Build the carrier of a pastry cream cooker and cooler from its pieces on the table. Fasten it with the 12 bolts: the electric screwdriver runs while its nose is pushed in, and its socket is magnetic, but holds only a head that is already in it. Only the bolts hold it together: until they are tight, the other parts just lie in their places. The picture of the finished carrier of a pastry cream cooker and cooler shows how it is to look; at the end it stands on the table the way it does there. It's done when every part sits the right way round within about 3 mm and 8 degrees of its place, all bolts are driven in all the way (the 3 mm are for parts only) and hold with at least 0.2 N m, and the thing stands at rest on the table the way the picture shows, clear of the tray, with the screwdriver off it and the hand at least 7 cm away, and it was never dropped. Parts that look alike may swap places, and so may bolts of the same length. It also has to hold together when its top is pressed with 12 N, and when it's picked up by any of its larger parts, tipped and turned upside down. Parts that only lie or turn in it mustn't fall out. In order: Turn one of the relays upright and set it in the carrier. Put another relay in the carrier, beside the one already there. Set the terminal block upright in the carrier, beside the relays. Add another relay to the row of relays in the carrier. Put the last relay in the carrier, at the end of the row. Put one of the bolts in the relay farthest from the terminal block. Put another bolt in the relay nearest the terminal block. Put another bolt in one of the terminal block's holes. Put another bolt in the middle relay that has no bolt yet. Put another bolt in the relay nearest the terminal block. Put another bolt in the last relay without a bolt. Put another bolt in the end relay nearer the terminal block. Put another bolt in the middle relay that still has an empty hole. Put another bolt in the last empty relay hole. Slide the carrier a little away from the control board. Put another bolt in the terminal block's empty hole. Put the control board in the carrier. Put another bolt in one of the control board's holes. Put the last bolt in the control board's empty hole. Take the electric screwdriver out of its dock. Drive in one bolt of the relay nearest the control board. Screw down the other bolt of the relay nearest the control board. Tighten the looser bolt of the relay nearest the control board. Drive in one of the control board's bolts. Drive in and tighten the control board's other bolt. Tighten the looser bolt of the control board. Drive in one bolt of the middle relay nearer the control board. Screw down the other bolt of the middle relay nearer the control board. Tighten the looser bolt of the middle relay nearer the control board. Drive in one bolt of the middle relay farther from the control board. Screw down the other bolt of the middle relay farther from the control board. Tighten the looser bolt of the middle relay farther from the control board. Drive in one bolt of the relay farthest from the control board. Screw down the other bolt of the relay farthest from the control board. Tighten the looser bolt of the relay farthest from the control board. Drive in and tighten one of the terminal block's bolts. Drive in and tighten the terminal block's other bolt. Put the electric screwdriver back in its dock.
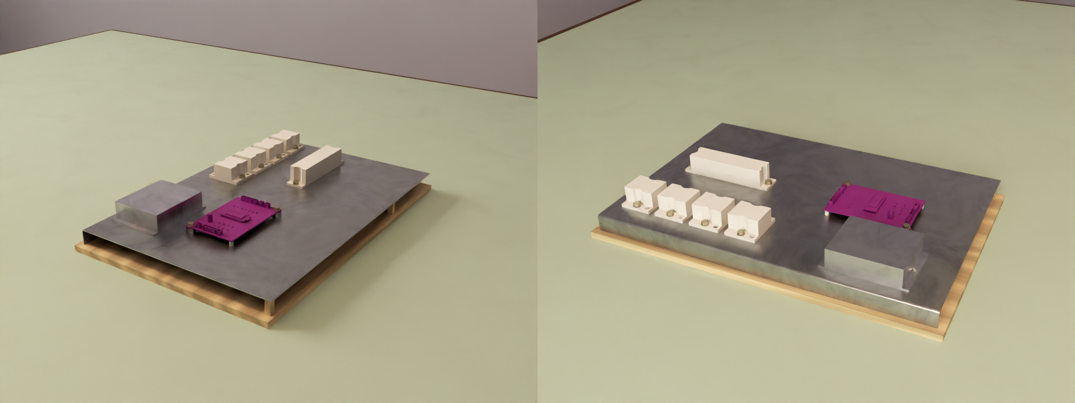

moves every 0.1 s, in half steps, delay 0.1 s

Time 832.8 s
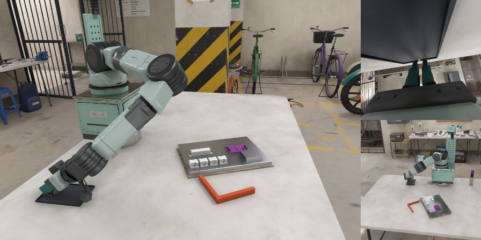C522 R384623415422558523472501404012e484539436

R500502500
R505500498
R510500497
R510500495
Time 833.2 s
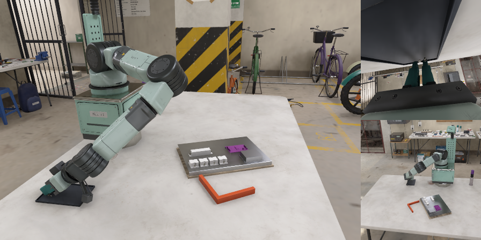C522 R385624415422558523472501404012e484540436

R510500497
R507500498
R504500500500500500496
hold
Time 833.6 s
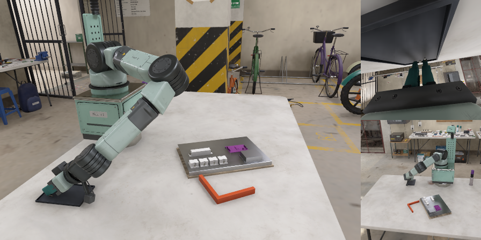C522 R387624414422558523472501404012e485540437

hold
R500500500500500500497
hold
hold
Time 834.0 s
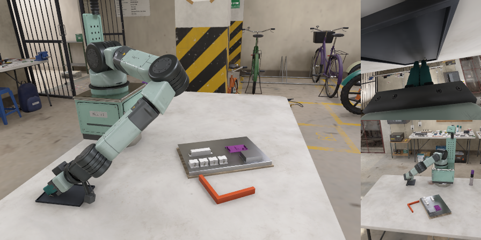C522 R387624414422558523472501404006e485540437

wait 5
Re509516510
hold
hold
hold
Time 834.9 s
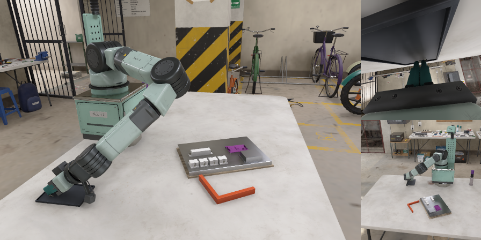C522 R387624414422558523472501404006e487542439

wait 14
R500498500
R501492498
R504482500498500499500
R511472500496498499500
R525470503495494496500
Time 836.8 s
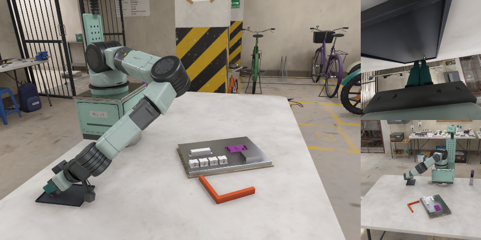C522 R387622414422558523472500404006e487540439

R546474508491490494500
R567482511488486491500
R585486514485482490500
R598486517482480486500
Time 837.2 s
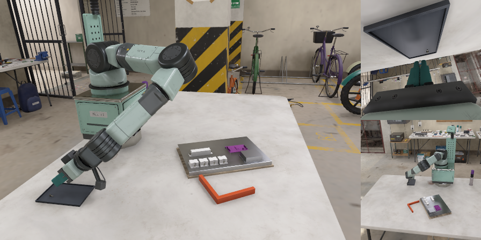C522 R396617415423563514479496402006e494531446

R602490519481482484500
R603492521481484482500
R610490526482486480500
R607490529483490478500
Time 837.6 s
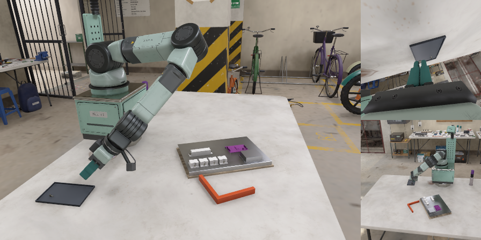C522 R418614420431572494491483402006e503517464

R610492533484492474500
R609494534488494471500
R610496537488494470500
R605496535490496470500
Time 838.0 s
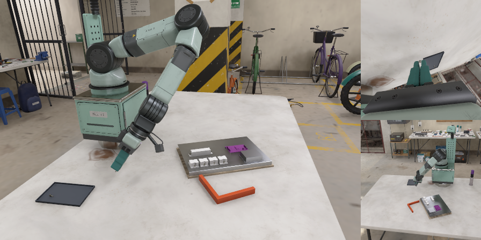C522 R442612427446582481494473404006e505503481

R608496536491496468500
R604496537494496467500
R601496538495498468500
R602494540497498469500
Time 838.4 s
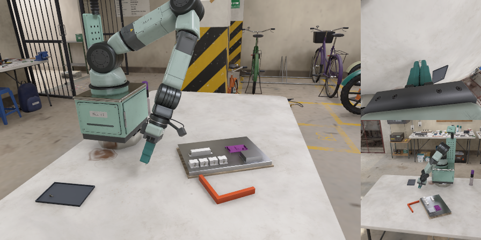C522 R464612434466590473490468406006e501489489

R605498546500498468500
R601500549502498468500
R601500549504498467500
R598500552506498468500
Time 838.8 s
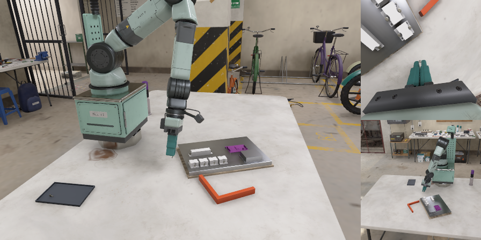C522 R489611446491596473484471406006e492477486

R598500556510498469500
R599502560512496470500e476494446
R599502560514494471500
R595502559515494472500
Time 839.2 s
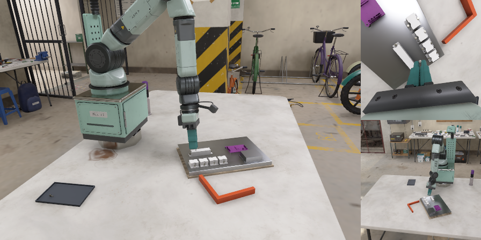C522 R507611456510597478480480404006e488474478

R586504555515494474500
R576504552512494475500
R565506543511494478500
R553514534510494485500
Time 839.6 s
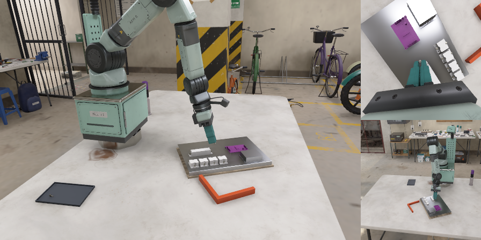C522 R526612468529595488482493402006e486478467

R537522525506496490500
R526524517503496493500
R512522507
R506516502
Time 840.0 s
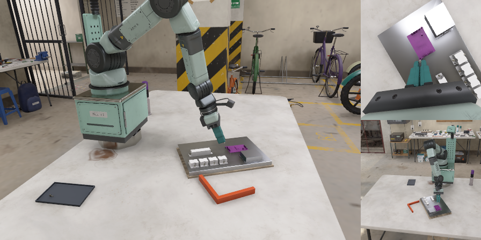C522 R535615474538592493485499401006e488485460

R502510501
hold
hold
hold
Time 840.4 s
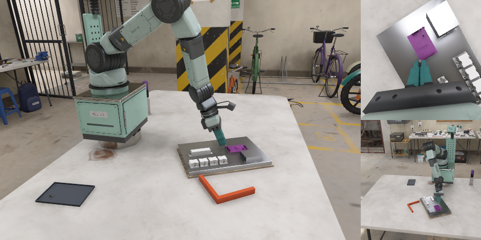C522 R536618474538592494485499401006e489488459

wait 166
R499502497
R500504496
R501504496
R503502499
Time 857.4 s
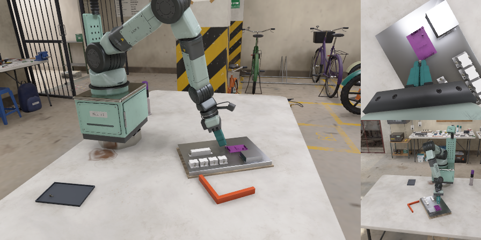C522 R535618474538592494485499401006e488488459

R502502501
R500502500
R500504500
hold
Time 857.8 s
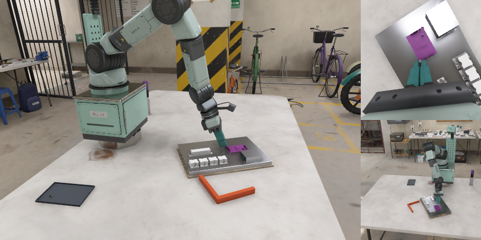C522 R536619474538592494485499401006e489489459

R500502500
R500502500
hold
R500504500
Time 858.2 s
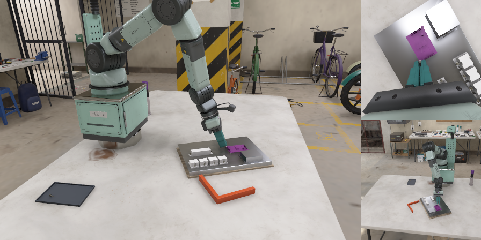C522 R536619474538592494485499401006e489489458

R500506500
hold
R500502500
hold
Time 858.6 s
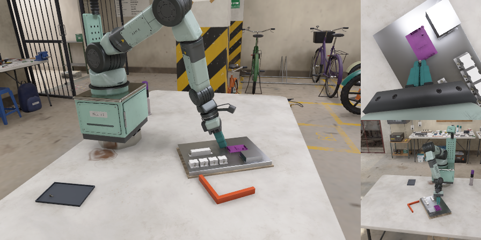C522 R536620474538592494485499401006e489490458

hold
hold
Re488512471
hold
R498500499
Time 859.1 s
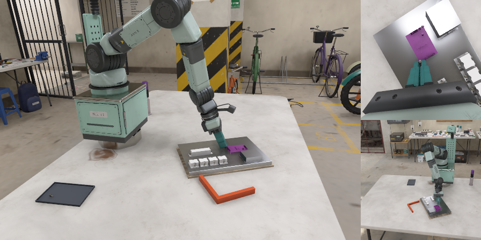C522 R536620473538592494485499401006e488491456

hold
hold
hold
hold
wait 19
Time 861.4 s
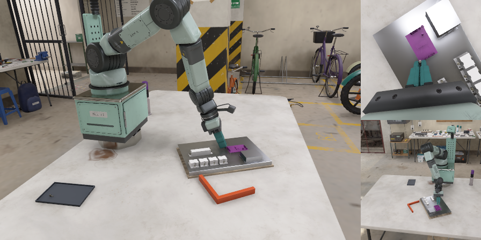C522 R536620474538592494485499401006e488492454

hold
hold
hold
hold
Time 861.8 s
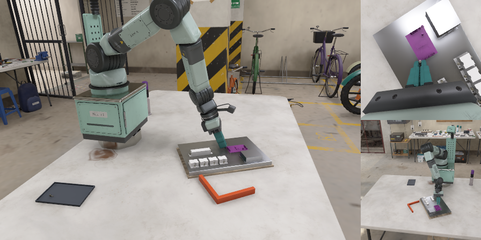C522 R536620474538592494485499401006e488492454

hold
hold
hold
hold
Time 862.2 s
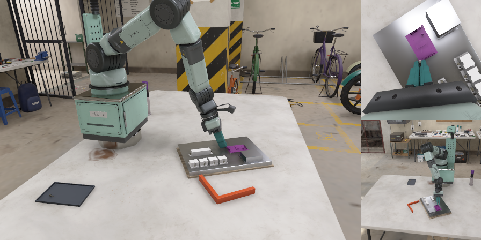C522 R536620474538592494485499401006e488492454

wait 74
R500500500500500500506
hold
hold
hold
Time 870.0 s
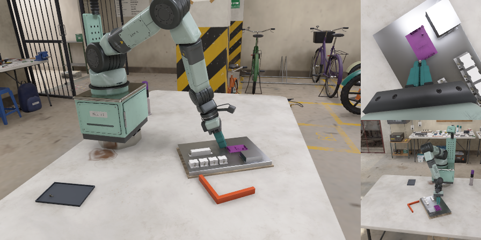C522 R536620474538592494485499401012e488492454

hold
hold
hold
hold
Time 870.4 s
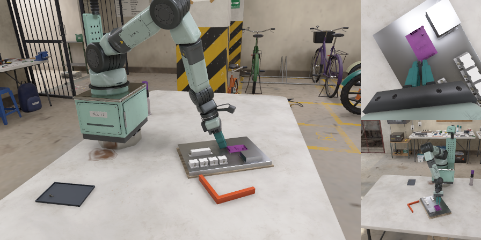C522 R536620474538592494485499401012e488492454

hold
hold
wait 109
R500496500
R497488501
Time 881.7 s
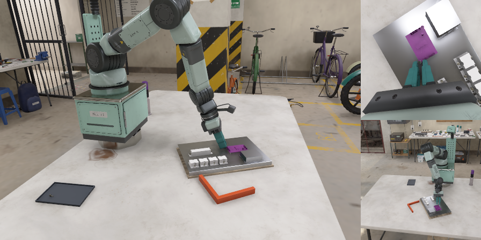C522 R536620474538592494485499401012e488492454

R492478499500498500500
R486466492500496500500
R478466480500488500500
R470470467502478501500
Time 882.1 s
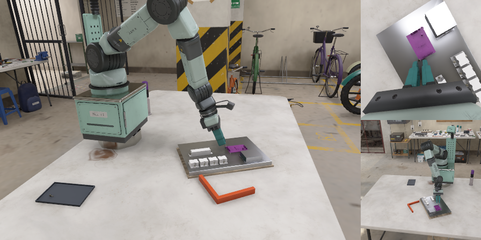C522 R534616473538592494487499401012e485487455

R461476452502470501500
R458482443500466500500
R454484437499464502500
R454486437499462502500
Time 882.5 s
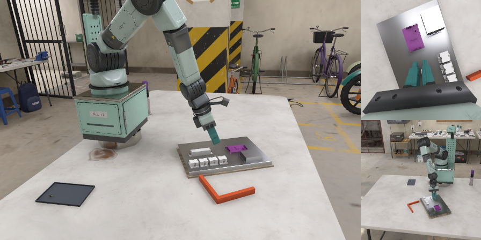C522 R526610464539592502507500400012e474482447

R452486436499460502500
R450488437501462503500
R447488438501462503500
R445488444499462504500
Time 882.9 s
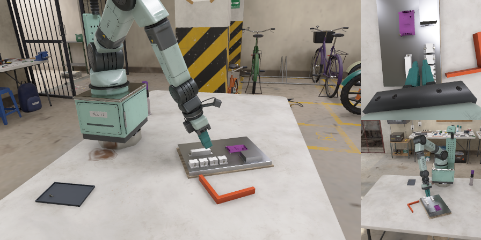C522 R516607450535593513535500406012e460479439

R444490446496462505500
R443492449495462507500
R442494451495462507500
R443496454495464507500
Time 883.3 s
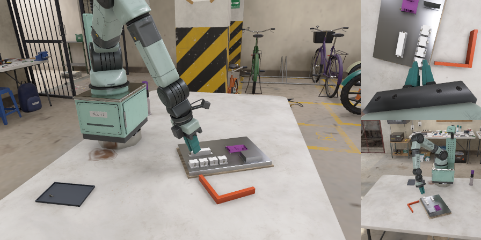C522 R504605438527594520560500420012e451477435

R442498456494464509500
R441498459493464508500
R437496458491464507500
R434496459489464506500
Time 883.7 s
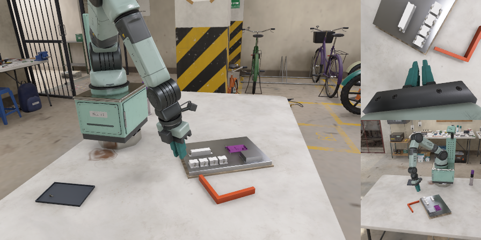C522 R491604429516596522579500439012e445477434

R434498461489464506500e475492499
R433500467489464506500
R433502467486464507500
R434502470485464505500
